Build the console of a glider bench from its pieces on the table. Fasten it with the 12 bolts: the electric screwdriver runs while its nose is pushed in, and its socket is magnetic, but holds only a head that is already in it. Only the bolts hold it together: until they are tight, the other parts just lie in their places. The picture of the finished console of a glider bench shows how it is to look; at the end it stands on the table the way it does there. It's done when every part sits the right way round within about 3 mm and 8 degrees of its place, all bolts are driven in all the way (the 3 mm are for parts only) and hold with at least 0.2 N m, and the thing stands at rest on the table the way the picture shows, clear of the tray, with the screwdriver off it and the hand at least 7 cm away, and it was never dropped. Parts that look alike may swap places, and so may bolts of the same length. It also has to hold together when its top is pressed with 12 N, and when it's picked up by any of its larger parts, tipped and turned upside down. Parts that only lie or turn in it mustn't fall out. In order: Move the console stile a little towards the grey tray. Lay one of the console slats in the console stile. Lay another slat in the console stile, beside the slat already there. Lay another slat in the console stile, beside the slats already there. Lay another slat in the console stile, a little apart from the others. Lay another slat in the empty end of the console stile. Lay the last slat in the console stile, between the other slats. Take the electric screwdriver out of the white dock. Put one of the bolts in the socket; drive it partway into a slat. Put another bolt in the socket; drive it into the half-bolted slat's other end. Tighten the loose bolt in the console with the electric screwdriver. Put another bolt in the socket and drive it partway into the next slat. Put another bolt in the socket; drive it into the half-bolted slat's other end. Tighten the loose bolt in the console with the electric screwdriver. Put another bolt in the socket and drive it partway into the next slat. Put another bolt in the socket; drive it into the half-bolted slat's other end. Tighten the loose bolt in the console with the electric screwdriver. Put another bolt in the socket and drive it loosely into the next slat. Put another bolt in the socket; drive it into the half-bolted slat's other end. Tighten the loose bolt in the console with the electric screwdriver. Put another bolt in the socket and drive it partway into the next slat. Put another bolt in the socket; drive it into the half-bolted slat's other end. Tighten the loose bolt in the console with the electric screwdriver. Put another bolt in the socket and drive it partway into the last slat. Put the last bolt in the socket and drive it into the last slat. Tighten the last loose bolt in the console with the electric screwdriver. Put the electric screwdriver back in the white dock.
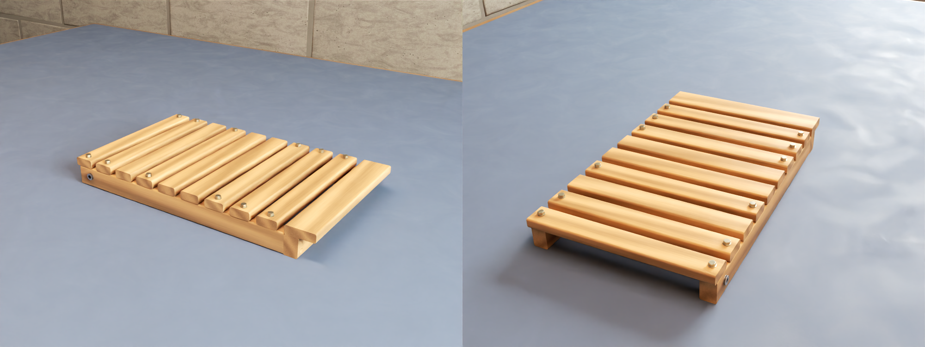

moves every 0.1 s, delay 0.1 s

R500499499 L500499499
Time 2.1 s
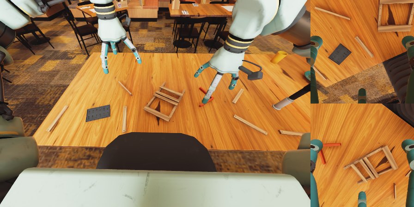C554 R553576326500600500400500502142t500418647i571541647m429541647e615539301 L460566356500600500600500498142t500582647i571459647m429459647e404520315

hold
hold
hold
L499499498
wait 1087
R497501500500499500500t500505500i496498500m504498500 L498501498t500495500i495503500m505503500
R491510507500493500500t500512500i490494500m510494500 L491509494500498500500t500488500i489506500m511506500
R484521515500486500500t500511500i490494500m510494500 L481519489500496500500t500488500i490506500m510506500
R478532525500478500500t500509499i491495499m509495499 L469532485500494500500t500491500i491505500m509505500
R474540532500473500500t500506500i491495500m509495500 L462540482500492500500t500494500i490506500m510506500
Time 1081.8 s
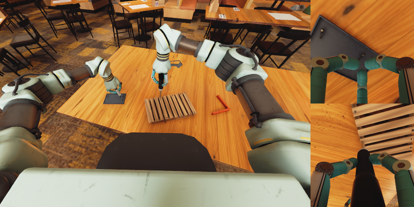C554 R506608368498600499449498414022t500483646i523509646m487509646e564554327 L432641376506599513541486590012t500514633i512493633m488493632e390570311

R501504499t502516491
Rt502516491
Rt502516491
Rt502516492
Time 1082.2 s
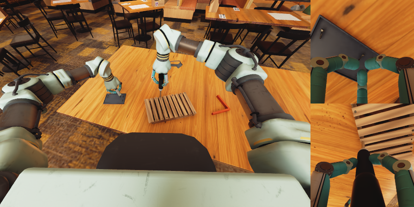C554 R506609369497600499449498414022t500483645i523509646m487509646e564554327 L432641376506599513541486590012t500514633i512493633m488493632e390570311

Rt502516492
Rt502516492
Rt502516492
R501504498t502516492
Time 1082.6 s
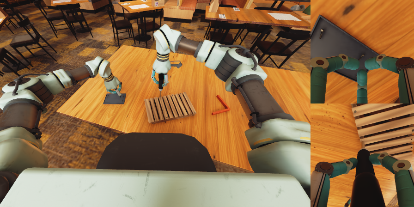C554 R506609369497600499449498414022t500483645i523509646m487509646e564554327 L432641376506599513541486590012t500514633i512493633m488493632e390570311

R501504499t502516492
Rt502516492
Rt502517492
Rt502516492
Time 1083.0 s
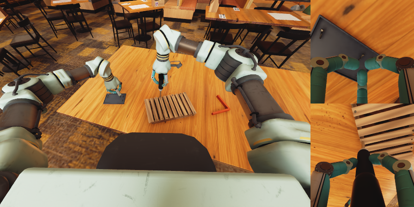C554 R506609369498600499449498414022t500483645i523509646m487509646e564554327 L432641376506599513541486590012t500514633i512493633m488493632e390570311

Rt502516492
Rt502516491
Rt502517491
Rt502517491
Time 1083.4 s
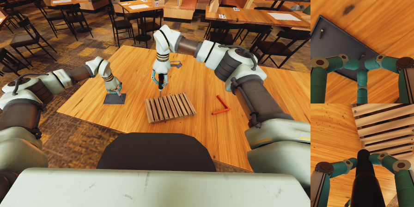C554 R506609369498600499449498414022t500483645i523509646m487509646e564554327 L432641376506599513541486590012t500514633i512493633m488493632e390570311

Rt502516492
Rt502516492
Rt502516492
R501504498t502516492
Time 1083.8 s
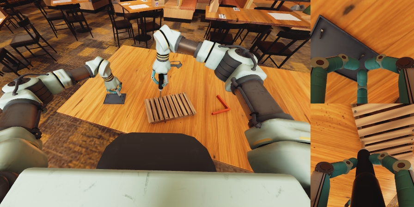C554 R506609369498600499449498414022t500483645i523509646m487509646e564554327 L432641376506599513541486590012t500514633i512493633m488493632e390570311

R501507498t502516492
R501511498t502516492
R502514498t502516492
R502518498t502516491m522489485
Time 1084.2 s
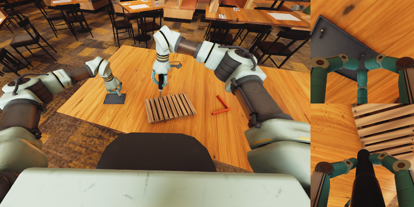C554 R505610369497600499449498414022t500483645i523508646m487509646e564555327 L432641376506599513541486590012t500514633i512493633m488493632e390570311

R502523499t500519490i470488484m523485483
R502524499
R502524499
hold
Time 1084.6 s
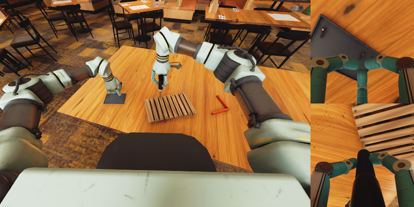C554 R505610370497600500449499414021t500484645i523509646m488508645e563556329 L432641377506599513541486590012t500514633i512493633m488493632e391570312

hold
hold
hold
hold
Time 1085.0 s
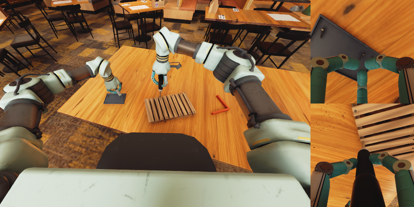C554 R505611370498600500449499414021t500484645i523509646m488508645e563555329 L432641377506599513541486590012t500514633i512493633m488493632e391570313

R503524498
R503525498
R503526498
hold
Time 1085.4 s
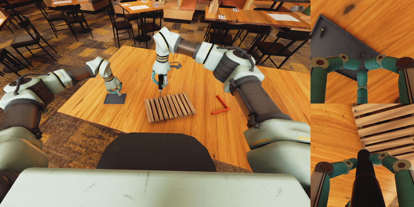C554 R505611370498600500449499414021t500484645i523509646m488508645e563556329 L432641377506599513541486590012t500514633i512493633m488493632e391570313

hold
hold
hold
hold
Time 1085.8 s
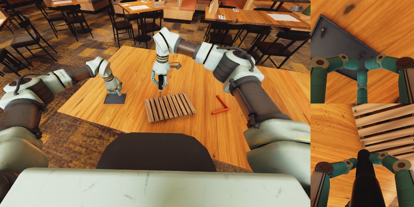C554 R505611370497600500450499414022t500484645i526505646m490511645e563556329 L432641377506599513541486590012t500514633i512493633m488493632e391570313

hold
hold
hold
hold
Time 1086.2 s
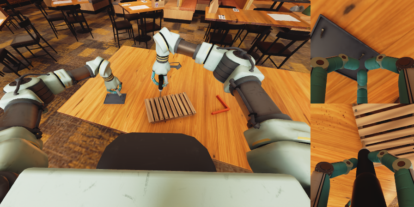C554 R505611370497600500449499414022t500484645i526505646m490512645e563556329 L432641377506599513541486590012t500514633i512493633m488493632e391570313

hold
hold
hold
hold
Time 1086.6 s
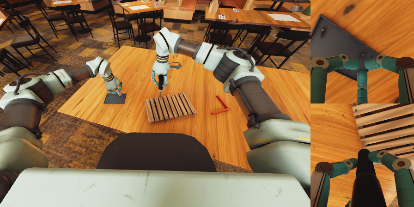C554 R505611370497600500449499414022t500484645i526505646m490512645e563556329 L432641377506599513541486590012t500514633i512493633m488493632e391570313

hold
hold
R503526498t500511495i480493492m513489492
Rt500502499i496499499m502498499
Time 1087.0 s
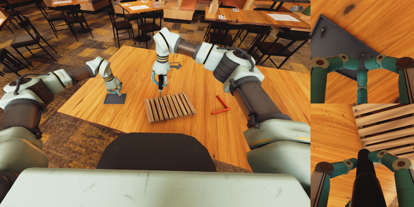C554 R505611370497600500449499414022t500484645i526505646m490512645e563556329 L432641377506599513541486590012t500514633i512493633m488493632e391570313

Rt500499500i501500500m499500500
Rt500498500i501501500m498501500
Rt500497500i502502500m497501500
Rt500493500i503505500m492503500
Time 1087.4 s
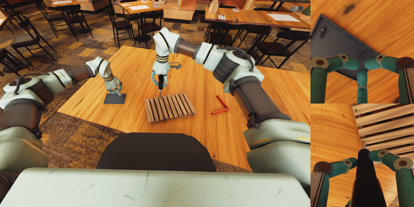C554 R505611370497600500449499414027t500481645i529505646m489513645e563556329 L432641377506599513541486590012t500514633i512493633m488493632e391570313

Rt500490501i505507501m487503501
Ri501508500m489502501
Ri497505500
Ri495502500m497500500
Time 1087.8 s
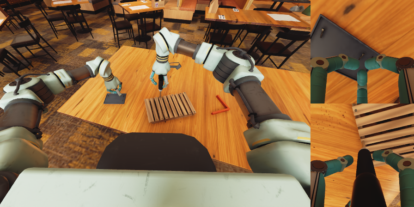C554 R505611370497600500449499414044t500471646i530514646m476516646e563556329 L432641377506599513541486590012t500514633i512493633m488493632e391570313

R504526497t500499500i496501500m498499500
R505525497497500497500
R506525496497500496500
hold
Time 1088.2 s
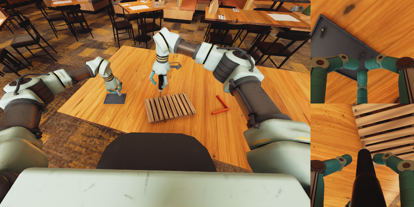C554 R505611370499600499449499414044t500471646i527515646m475515646e562555329 L432641377506599513541486590012t500514633i512493633m488493632e391570313

Rt500504500i496498500m503498500
hold
Rt500504500i496498500
Rt500504500i496498500m503498500
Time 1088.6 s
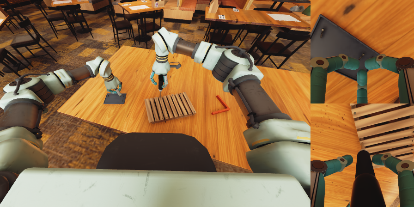C554 R506611370500600499449499414036t500474646i523513646m477513646e562555329 L432641377506599513541486590012t500514633i512493633m488493632e391570313

Rt500504500i496498500m503498500
Rt500504500i500501500m503498500
Rt500504501i501500500m503498501
Rt500504501m503498501
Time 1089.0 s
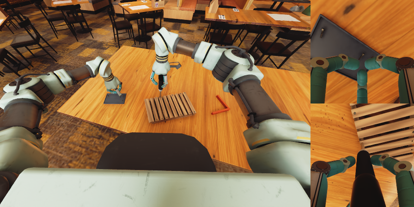C554 R506611370500600499449499414030t500479647i523513647m480511646e562555329 L432641377506599513541486590012t500514633i512493633m488493632e391570313

Rt500505500m504498500
Rt500501500m505497500
Rm505497500
Rt500502499i499500500m501500500
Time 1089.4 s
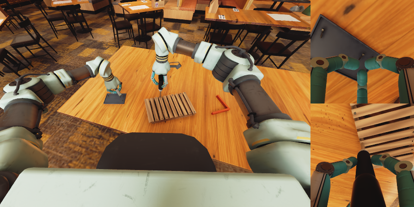C554 R506611370500600499449499414027t500481647i523513647m484509647e562555329 L432641377506599513541486590012t500514633i512493633m488493632e391570313

Rt500510496i490495496m509495495
Rt500517492i480489490m519490488
Rt500523487i473484484m526485481
Rm525486482
